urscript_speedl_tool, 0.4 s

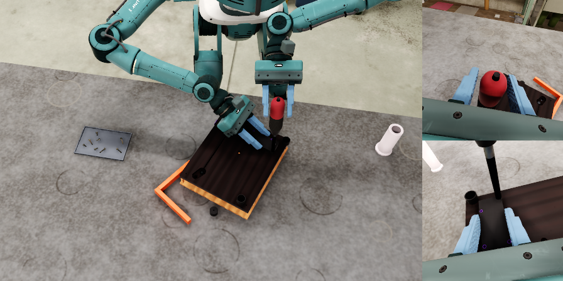R 144 1005 651, 73 52 -44, -52 0 -86, 38. L 161 818 607, -3 44 -90, -99 11 9, 44. Base. Camera 1830, 0 84 54, 100 0 0

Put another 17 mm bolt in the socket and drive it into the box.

speedl(in_tool([0.000, 0.000, 0.000, 0.00, 0.00, 0.00]), a=5) # right
rq_move(208) # right
speedl(in_tool([0.000, 0.000, 0.000, 0.00, 0.00, 0.00]), a=5) # left
rq_move(154) # left
set_base([0.000, 0.000, 0.000])
